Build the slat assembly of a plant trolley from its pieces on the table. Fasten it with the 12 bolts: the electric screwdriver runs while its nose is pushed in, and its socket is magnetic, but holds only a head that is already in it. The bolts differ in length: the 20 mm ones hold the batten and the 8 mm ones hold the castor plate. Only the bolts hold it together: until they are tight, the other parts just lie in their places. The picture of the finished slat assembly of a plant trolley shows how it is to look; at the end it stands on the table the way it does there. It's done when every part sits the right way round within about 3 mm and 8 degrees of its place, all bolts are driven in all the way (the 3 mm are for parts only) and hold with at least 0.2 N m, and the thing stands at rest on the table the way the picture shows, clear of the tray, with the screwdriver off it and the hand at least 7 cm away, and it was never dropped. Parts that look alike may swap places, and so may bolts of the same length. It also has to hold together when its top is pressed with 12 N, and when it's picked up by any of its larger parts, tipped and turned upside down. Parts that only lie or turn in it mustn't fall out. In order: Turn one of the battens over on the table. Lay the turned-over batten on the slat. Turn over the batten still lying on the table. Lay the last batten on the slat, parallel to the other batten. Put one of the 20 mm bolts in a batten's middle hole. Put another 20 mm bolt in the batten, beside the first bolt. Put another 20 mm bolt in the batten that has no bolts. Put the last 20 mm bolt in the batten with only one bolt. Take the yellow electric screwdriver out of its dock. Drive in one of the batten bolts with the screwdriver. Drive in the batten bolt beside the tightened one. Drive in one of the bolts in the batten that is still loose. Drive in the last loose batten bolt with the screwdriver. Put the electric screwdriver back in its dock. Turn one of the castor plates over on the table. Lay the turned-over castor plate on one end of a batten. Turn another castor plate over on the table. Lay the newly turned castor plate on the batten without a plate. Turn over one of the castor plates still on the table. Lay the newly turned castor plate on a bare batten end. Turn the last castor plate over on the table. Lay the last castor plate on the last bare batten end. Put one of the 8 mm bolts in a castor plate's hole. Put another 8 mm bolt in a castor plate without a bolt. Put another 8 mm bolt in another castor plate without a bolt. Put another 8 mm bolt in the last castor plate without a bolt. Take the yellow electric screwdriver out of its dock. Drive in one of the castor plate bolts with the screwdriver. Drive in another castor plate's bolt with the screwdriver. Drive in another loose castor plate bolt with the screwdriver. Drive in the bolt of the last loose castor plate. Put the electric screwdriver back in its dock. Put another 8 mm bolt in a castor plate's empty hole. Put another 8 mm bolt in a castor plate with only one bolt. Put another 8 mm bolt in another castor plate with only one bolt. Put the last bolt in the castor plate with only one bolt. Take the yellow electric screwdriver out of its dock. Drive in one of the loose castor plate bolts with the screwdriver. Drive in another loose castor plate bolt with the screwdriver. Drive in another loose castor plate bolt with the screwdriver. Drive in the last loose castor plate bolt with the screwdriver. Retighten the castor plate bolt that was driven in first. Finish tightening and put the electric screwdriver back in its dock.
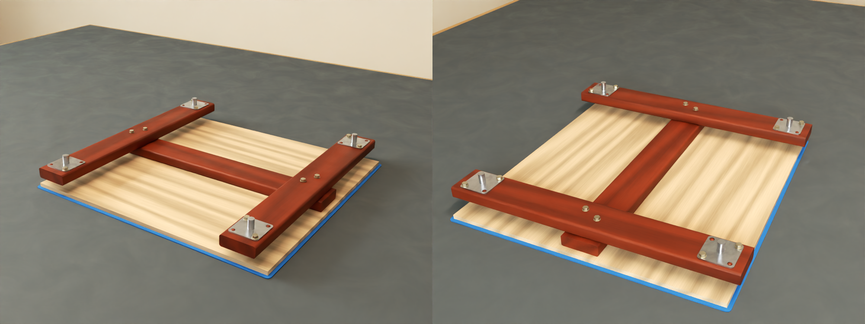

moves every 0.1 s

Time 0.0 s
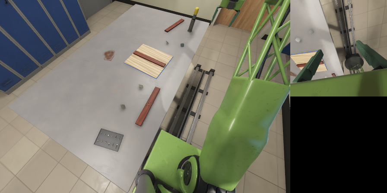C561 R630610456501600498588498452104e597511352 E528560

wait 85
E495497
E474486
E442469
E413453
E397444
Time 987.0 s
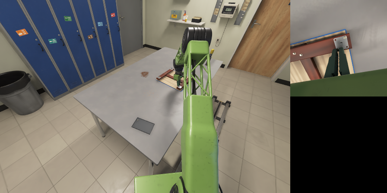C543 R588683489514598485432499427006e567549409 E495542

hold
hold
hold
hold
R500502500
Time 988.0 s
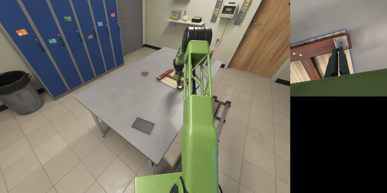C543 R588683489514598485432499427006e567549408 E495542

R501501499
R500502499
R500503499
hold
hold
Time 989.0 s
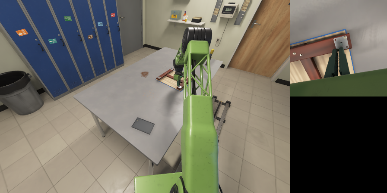C543 R588683489514598485432499427006e567549409 E495542

hold
R501499499
R501500499
R501501500
R501502500
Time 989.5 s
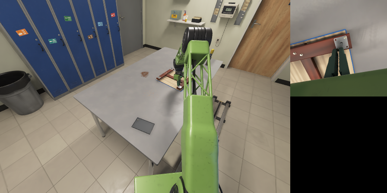C543 R588683489514598485432498427006e567549409 E495542

R501503499
hold
R500503499
hold
hold
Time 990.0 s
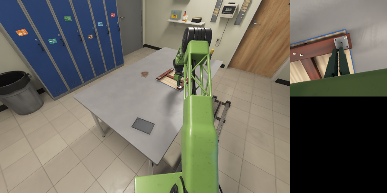C543 R588683489514598485432499427006e567549409 E495542

hold
R501501499
R501499499
hold
hold
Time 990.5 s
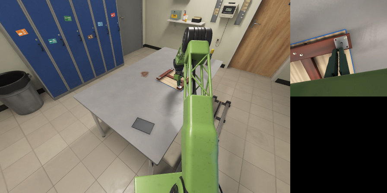C543 R588683489514598485432499427006e567549408 E495542

hold
hold
R501502499
R501503499
R501503499
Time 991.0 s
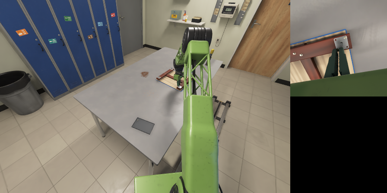C543 R588683489514598485432499427006e567549409 E495542

hold
hold
hold
hold
hold
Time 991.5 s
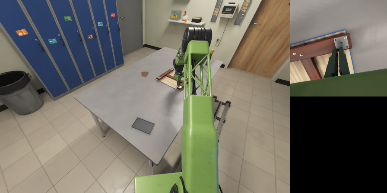C543 R588683489514598485432499427006e567549409 E495542

R500501499
R500500499
R500499499
hold
hold
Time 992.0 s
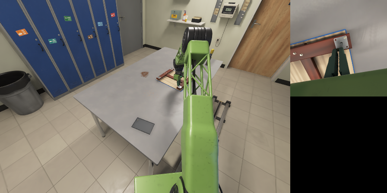C543 R588683489514598485432499427006e567549408 E495542

R501501499
R501502499
R501503499
R500503499
hold
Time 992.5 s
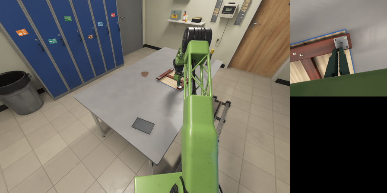C543 R588683489514598485432499427006e567549409 E495542

hold
hold
hold
R501502499
R501500499
